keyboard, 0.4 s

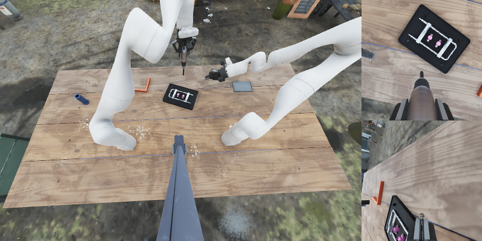R 200 702 609, -76 62 21, 64 76 9, 2. L 18 509 617, 0 100 0, -96 0 -27, 34. Camera 800, 0 93 36, 100 0 0

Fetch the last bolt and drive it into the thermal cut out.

R> a33 r2 s1 i19 q12 j1 x1 L> x34
